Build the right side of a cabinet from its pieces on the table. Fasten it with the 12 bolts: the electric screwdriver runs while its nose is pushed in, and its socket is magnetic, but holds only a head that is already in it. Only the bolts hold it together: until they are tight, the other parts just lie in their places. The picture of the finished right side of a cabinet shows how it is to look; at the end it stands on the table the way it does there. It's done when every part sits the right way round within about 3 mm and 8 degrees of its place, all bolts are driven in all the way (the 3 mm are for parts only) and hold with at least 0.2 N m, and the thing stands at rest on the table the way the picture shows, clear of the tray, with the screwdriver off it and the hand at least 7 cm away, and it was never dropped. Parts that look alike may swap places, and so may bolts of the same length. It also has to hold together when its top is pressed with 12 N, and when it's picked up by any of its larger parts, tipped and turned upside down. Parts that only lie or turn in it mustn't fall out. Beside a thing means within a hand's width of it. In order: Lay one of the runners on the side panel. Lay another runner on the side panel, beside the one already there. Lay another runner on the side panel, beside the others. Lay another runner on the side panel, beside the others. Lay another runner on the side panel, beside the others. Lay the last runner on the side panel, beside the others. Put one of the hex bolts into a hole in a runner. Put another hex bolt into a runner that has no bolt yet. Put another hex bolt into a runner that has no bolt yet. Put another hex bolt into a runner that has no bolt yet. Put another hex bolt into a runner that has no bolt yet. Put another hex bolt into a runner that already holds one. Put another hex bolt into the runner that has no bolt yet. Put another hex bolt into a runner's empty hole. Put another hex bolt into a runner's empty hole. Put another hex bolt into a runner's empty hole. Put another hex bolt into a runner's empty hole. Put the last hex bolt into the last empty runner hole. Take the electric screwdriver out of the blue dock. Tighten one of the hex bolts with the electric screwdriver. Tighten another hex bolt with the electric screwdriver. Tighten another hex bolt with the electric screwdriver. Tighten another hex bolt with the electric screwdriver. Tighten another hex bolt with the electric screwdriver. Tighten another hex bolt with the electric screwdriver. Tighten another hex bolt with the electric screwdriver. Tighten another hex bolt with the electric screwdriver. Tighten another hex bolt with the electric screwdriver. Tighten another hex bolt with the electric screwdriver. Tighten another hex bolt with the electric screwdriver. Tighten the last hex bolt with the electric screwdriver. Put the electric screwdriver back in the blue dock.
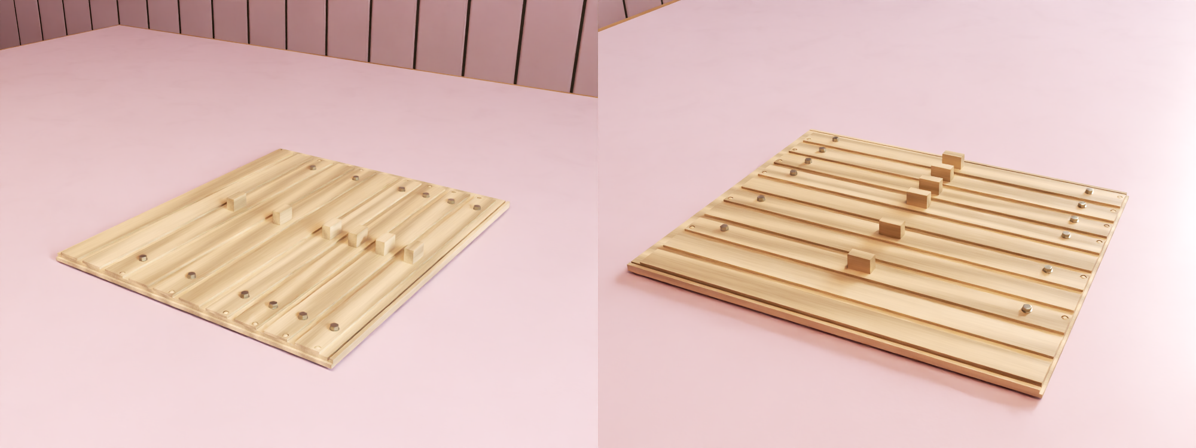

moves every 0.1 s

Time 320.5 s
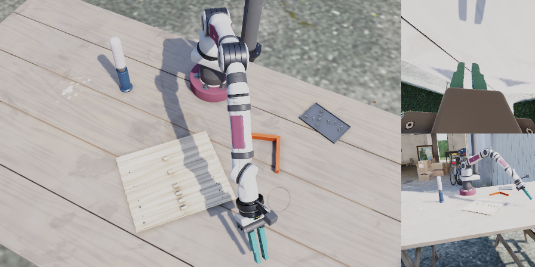C557 R542757321523576440590508543012

R545501520506490503500
R544500522507490503500
R544500526507490504500
R542501529506489504503
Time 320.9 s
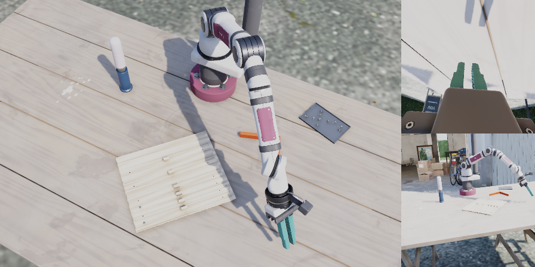C557 R562757331526583451582508557012

R540502532506489504500
R539501533506489504495
R538501533506489504500
R537501535506489504500
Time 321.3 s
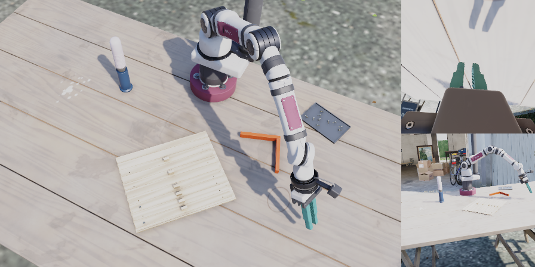C557 R579758345527588462571508570013

R536501536506489505500
R533500537506489505500
R531499539506489505500
R528500541505489506500
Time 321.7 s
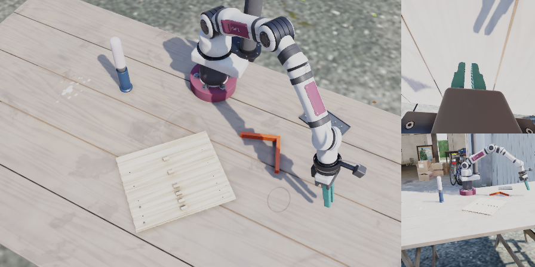C557 R596758363524594474556508582010

R526500542505488506500
R525501544506488506500
R524501546506488506500
R522501547505488506500
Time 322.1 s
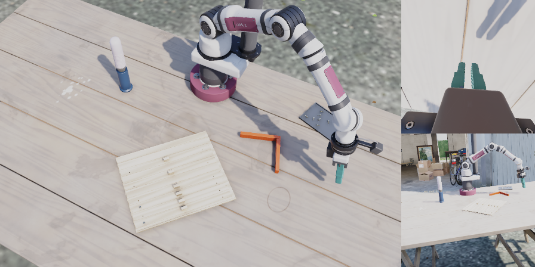C557 R606758383518597484540507591010

R519500547505488507500
R517500548505487508500
R516501549505487508500
R513501549504487508500
